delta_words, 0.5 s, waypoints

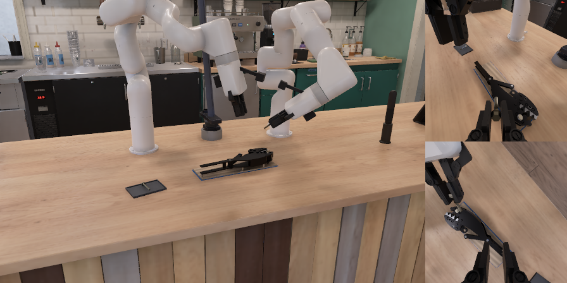R 86 254 1079, 26 96 -6, -36 4 -93, 19. L 219 311 1126, -79 59 16, 19 -1 98, 13. Camera 1268, 0 32 95, 100 1 0

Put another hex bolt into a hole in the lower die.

R left 174 down 43 near 45 tipaway 6 cw 20 tipleft 10 close 1 L left 40 down 38 away 76 tipnear 5 ccw 2 tipright 33 close 13
